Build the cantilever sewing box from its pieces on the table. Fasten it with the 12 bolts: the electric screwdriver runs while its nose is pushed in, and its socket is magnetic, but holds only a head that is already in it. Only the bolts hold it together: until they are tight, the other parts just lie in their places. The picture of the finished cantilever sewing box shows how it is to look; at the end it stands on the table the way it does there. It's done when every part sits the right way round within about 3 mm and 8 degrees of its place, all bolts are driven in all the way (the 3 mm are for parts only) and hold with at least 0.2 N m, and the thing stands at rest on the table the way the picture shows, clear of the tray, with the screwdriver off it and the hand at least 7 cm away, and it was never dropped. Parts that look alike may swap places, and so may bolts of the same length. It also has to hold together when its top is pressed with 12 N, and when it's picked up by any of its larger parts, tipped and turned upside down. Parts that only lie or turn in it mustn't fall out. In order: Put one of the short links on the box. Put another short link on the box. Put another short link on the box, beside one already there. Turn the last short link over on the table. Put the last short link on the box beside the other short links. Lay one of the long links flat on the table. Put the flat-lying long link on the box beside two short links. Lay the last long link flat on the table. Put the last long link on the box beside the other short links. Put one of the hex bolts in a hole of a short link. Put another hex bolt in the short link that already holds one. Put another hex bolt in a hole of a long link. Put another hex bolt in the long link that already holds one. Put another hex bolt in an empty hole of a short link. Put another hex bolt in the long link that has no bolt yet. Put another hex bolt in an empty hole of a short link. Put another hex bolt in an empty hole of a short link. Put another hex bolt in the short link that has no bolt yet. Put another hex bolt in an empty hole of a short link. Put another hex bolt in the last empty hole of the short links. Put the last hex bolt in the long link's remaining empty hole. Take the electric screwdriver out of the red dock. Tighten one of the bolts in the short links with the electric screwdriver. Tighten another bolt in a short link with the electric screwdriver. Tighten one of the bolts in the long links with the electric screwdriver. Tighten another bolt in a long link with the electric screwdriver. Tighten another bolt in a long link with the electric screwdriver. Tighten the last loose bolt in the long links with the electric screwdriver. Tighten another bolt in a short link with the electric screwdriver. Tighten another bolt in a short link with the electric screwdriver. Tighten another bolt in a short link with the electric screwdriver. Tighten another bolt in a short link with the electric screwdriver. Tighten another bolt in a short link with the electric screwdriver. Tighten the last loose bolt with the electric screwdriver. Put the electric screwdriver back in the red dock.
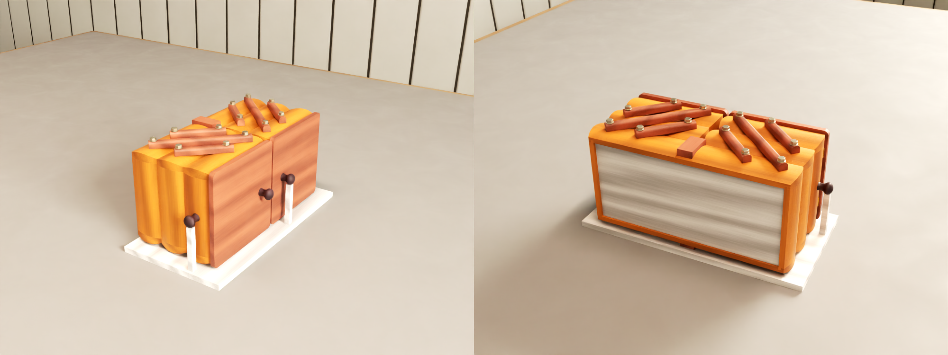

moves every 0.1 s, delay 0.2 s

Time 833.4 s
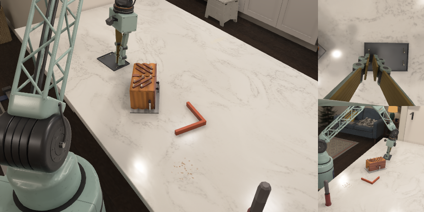C540 R451697571487599492443499582011e447528500

R499500502500501500500
R499500502500502500500
R500500501500505500500
R500500500500509500500
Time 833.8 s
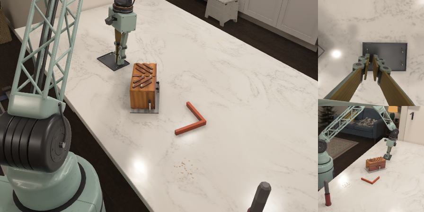C540 R450697572487599492444499583011e447528500

R500500500501513500500
R500499501501515500500
R500499500500515500500
R500500500500511500500
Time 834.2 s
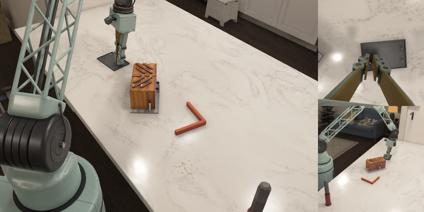C540 R450697572486599494454499589011e447527500

R500500500500506500500
R500499500500503500500
hold
hold
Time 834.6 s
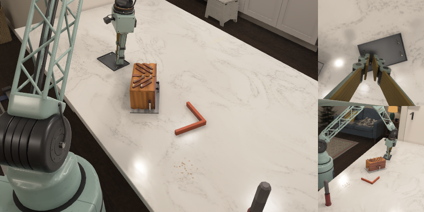C540 R450697572486599496470499595011e448526499

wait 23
R500501500500501500500
R500502500
R501503500500501500500
R501503501500501500500
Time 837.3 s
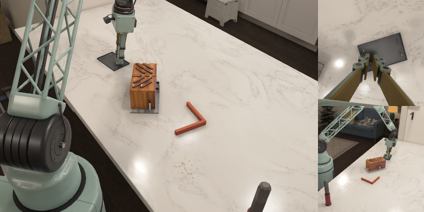C540 R450697572486599497472499596011e448526499

R500503501
R500502500
hold
R500501500
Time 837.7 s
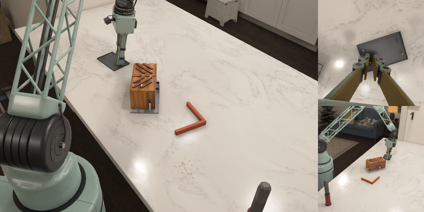C540 R451698572486599497473499596011e448527499

R500501500500500500496
hold
hold
hold
